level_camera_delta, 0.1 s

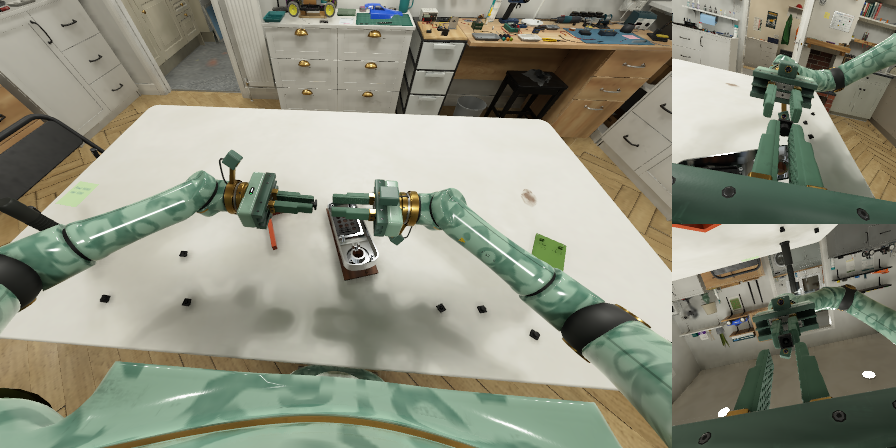R 4 351 288, -100 1 7, -7 0 -100, 24. L -58 350 290, 100 6 -7, -7 0 -100, 10. Base. Camera 1311, 0 82 57, 100 0 0

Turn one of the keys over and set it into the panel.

R500500500 L513501502499499494498 B500500500
